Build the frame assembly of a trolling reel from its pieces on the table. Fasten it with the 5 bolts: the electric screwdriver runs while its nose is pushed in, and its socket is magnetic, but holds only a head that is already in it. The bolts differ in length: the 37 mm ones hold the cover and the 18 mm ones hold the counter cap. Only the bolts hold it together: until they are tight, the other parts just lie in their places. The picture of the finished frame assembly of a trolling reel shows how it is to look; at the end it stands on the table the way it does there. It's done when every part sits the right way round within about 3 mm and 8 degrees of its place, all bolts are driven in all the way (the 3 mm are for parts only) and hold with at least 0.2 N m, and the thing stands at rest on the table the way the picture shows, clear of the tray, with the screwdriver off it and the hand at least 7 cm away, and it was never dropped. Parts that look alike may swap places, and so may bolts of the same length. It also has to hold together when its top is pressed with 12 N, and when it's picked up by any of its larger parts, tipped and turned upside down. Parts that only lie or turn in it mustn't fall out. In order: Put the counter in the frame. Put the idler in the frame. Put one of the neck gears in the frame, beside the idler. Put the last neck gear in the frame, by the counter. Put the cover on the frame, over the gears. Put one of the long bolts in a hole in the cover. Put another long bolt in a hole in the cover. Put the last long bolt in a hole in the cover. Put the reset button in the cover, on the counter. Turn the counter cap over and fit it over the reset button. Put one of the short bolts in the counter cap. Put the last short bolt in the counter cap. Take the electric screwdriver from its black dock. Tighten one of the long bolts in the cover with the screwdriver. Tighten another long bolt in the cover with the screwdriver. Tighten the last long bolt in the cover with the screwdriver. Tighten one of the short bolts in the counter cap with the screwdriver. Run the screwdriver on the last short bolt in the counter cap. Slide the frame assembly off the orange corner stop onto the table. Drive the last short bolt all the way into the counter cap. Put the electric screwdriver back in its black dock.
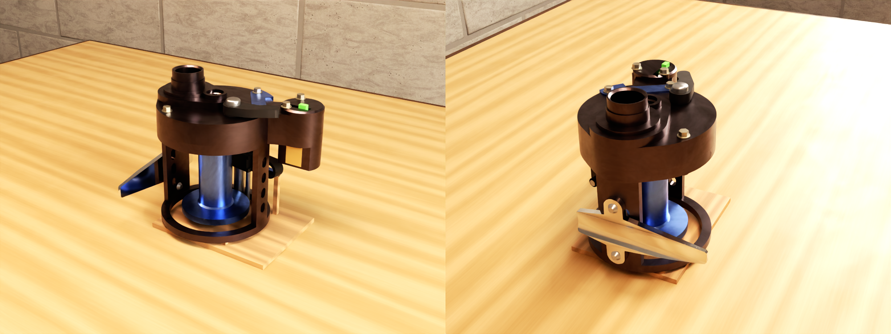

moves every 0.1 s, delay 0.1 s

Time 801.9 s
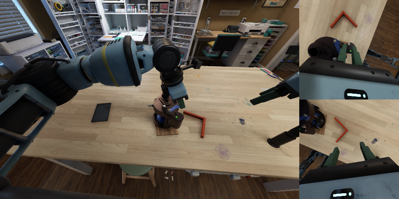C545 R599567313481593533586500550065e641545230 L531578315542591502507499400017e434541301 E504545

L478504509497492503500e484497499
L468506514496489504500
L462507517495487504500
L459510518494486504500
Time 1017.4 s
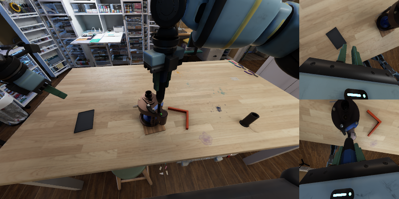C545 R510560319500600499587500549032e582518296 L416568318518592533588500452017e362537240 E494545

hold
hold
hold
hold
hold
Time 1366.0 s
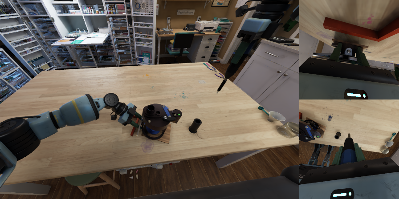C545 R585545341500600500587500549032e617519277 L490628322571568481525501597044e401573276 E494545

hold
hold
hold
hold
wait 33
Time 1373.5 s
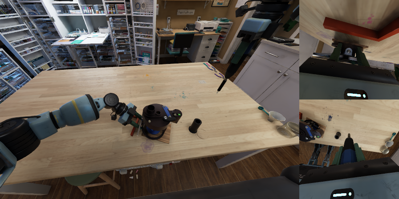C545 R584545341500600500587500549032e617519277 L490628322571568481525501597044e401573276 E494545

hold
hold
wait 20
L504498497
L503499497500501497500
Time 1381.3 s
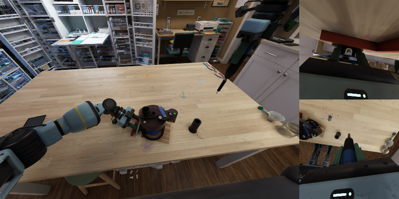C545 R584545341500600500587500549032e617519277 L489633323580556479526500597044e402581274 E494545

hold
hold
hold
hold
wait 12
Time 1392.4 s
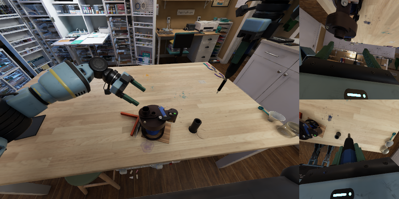C545 R584545341500600500587500549032e617519277 L490583333580556478526500597090e402557281 E494545

hold
hold
hold
hold
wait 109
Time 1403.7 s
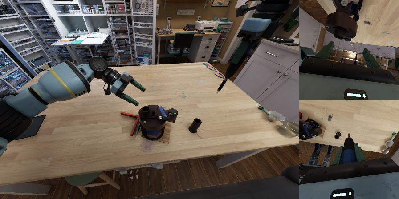C545 R584545341500600500587500549032e617519277 L490583333580556478526500597090e402557281 E494545

hold
hold
hold
hold
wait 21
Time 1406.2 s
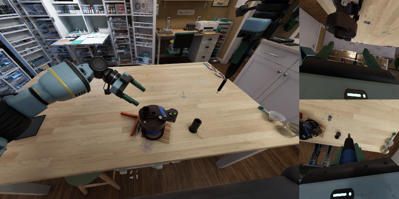C545 R584545341500600500587500549032e617519277 L490583333580556478526500597090e402557281 E494545

hold
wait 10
R492499497500502500500
R482499494500505500500
R469499492500508500500
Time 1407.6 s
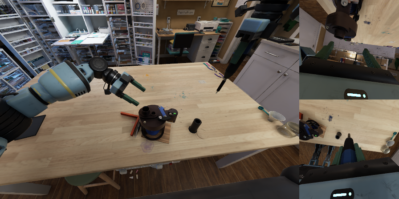C545 R581545340500600500589500545032e616519278 L490583333580556478526500597090e402557281 E494545

R459499490500510500500
R454499489500512500500e485492508
R452499489500512500500 Le499496500
R452499488500512500500
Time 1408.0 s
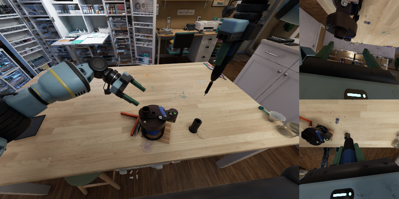C545 R562545335500600500596500530032e610515281 L490583332580556478526501597090e402556281 E494545

R452498487500513501500
R453500487500513501500
R452500488500512500500
R453500488500512500500e472489510
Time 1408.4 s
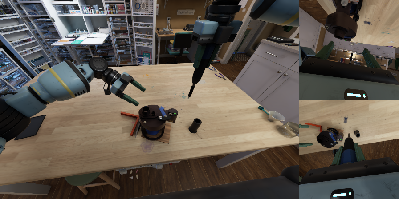C545 R541545330500600500599500511032e600513287 L490583333580556478526500597090e402556281 E494545

R456502488500511500500
R470507491500508500500
R485512495500504500500
R496509499
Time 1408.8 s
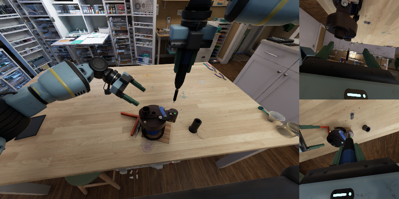C545 R527549326500600500600500499032e593511290 L490584333580556478526500597090e402556281 E494545

R499503500
hold
hold
hold
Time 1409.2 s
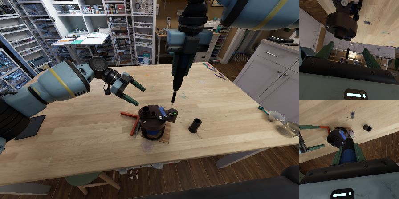C545 R526550326500600500600500499032e592512290 L490584333580556478526500597090e402556281 E494545

R501499500
hold
hold
hold
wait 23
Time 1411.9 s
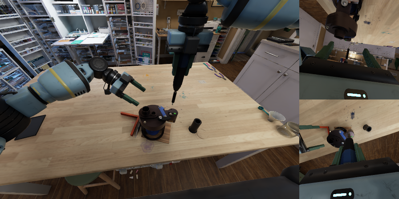C545 R527550326500600500600500499032e592512290 L490584333580556478526500597090e402556281 E494545

hold
hold
hold
hold
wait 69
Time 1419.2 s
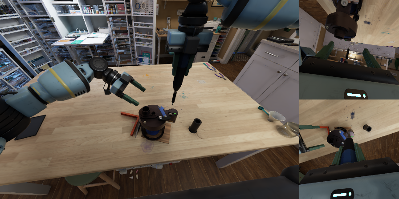C545 R527550326500600500600500499032e592512290 L490584333580556478526500597090e402556281 E494545

hold
hold
hold
hold
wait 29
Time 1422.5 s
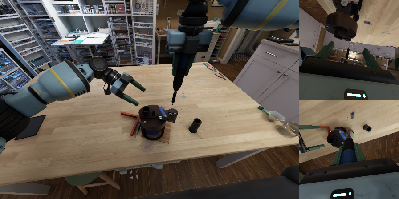C545 R527550326500600500600500499032e592512290 L490584333580556478526500597090e402556281 E494545

hold
hold
hold
hold
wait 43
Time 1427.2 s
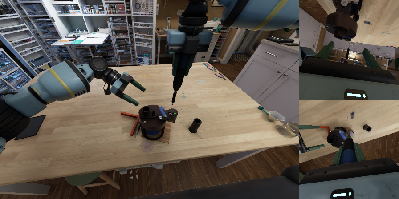C545 R527550326500600500600500499032e592512290 L490584333580556478526500597090e402556281 E494545

hold
hold
hold
hold
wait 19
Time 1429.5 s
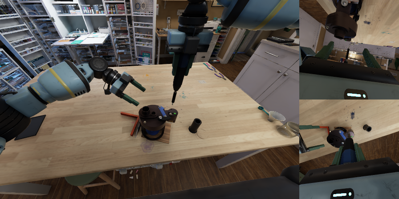C545 R527550326500600500600500499032e592512290 L490584333580556478526500597090e402556281 E494545

hold
hold
hold
hold
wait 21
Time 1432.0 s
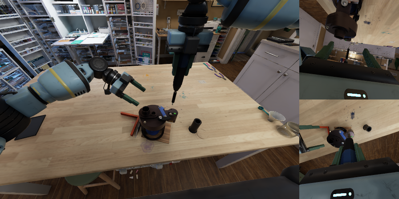C545 R527550326500600500600500499032e592512290 L490584333580556478526500597090e402556281 E494545

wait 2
R500500500
R500501500
R501503500
R501504500
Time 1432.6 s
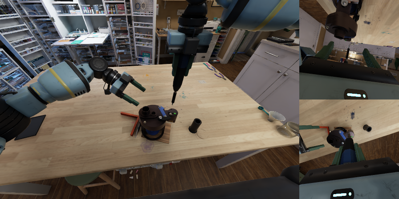C545 R527551326500600500600500499032e593512290 L490584333580556478526500597090e402556281 E494545

R500504499
R500504499
R500504500
R500504500
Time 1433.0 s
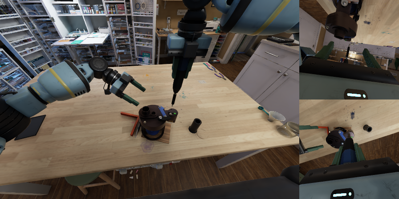C545 R527553326500600500600500499032e593513290 L490584333580556478526500597090e402556281 E494545

R499504499e501500499
R499504499
R499503499
R500503500
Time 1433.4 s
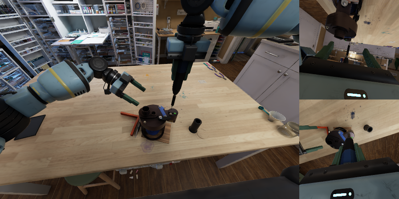C545 R527555326500600500600500499032e593513290 L490583332580556478526500597090e402555281 E494545

R501503500
hold
R500500499
hold
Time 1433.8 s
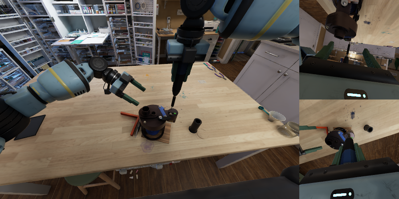C545 R527556326500600500600500499032e594514290 L490583332580556478526500597090e402555281 E494545

hold
hold
hold
hold
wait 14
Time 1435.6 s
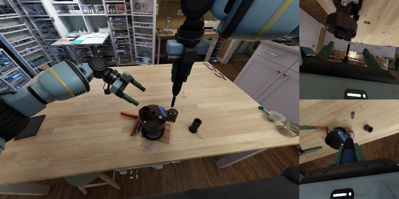C545 R527557326500600500600500499032e594514290 L490583332580556478526500597090e402556281 E494545

hold
hold
hold
hold
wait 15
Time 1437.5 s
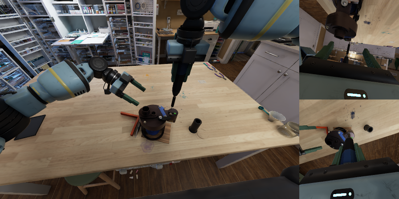C545 R527557326500600500600500499032e594514290 L490583332580556478526500597090e402556281 E494545

hold
hold
hold
hold
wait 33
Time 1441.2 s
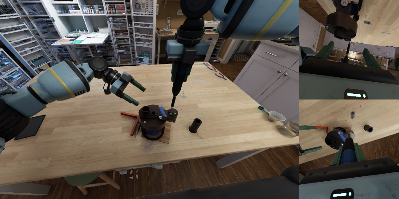C545 R527557326500600500600500499032e594514290 L490583332580556478526500597090e402556281 E494545

hold
hold
hold
hold
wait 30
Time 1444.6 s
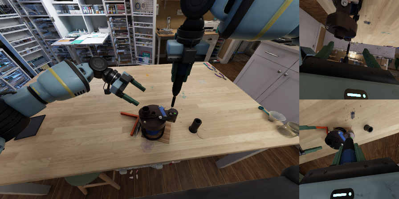C545 R527557326500600500600500499032e594514290 L490583332580556478526500597090e402556281 E494545

hold
hold
hold
hold
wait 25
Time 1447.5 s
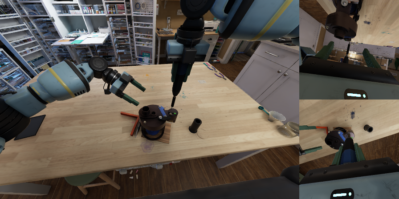C545 R527557326500600500600500499032e594514290 L490583332580556478526500597090e402556281 E494545

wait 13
R499499501
R499500501
R499500501
hold
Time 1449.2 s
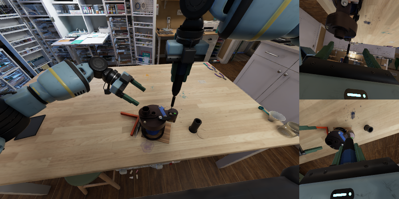C545 R527557326500600500600500499032e594514291 L490583332580556478526500597090e402555281 E494545

R500499500
hold
hold
hold
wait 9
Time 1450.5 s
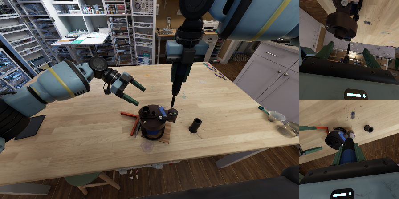C545 R526557326500600500600500499032e594514291 L490583332580556478526500597090e402556281 E494545

hold
hold
hold
hold
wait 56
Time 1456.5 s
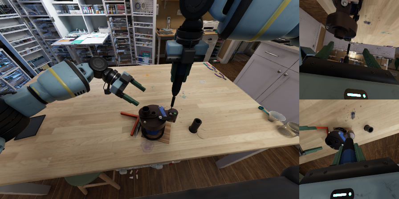C545 R526557326500600500600500499032e594514291 L490583332580556478526500597090e402556281 E494545

hold
hold
hold
hold
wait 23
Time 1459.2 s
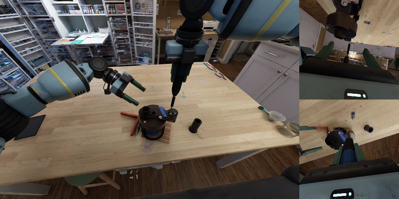C545 R526557326500600500600500499032e594514291 L490583332580556478526500597090e402556281 E494545

hold
hold
hold
hold
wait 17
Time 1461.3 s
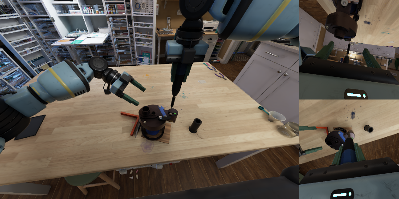C545 R526557326500600500600500499032e594514291 L490583332580556478526500597090e402556281 E494545

hold
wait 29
R500500499
hold
R500500500
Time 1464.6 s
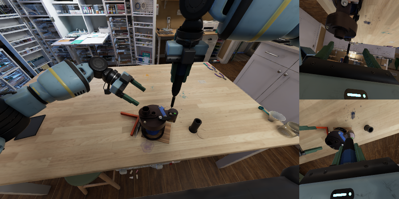C545 R526557326500600500600500499032e594514291 L490583332580556478526500597090e402556281 E494545

R500500500
R500501500
R500501499
R500501500
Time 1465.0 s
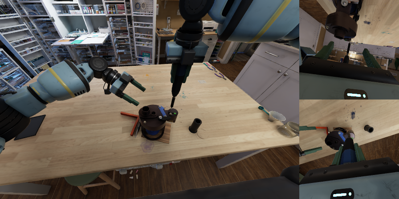C545 R526558326500600500600500499032e594515291 L490583332580556478526500597090e402555281 E494545

hold
R500500500
hold
R500500500
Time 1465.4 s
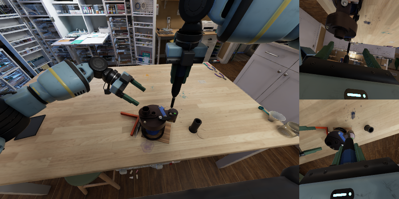C545 R526559326500600500600500499032e594515291 L490583332580556478526500597090e402556281 E494545

R500500500
R500501500
hold
hold
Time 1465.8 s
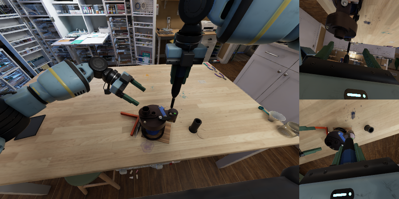C545 R526559326500600500600500499032e594515291 L490583332580556478526500597090e402556281 E494545

R500500500
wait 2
R500499500
R500500500
hold
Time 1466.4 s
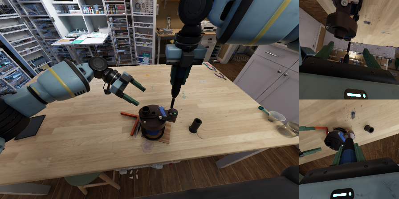C545 R526560326500600500600500499032e594516291 L490583332580556478526500597090e402556281 E494545

R500500500
hold
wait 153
R501499499
hold
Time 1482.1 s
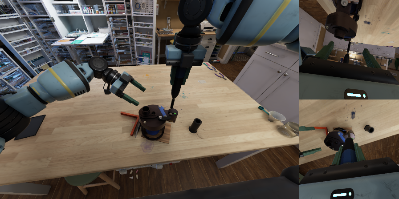C545 R527560326500600500600500499032e594516291 L490583332580556478526500597090e402556281 E494545

R500500500
hold
hold
R500500500
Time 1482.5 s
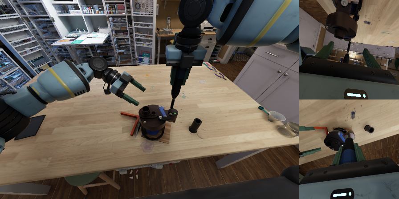C545 R527561326500600500600500499032e594516291 L490583332580556478526500597090e402556281 E494545

hold
R500501500
hold
R501502500
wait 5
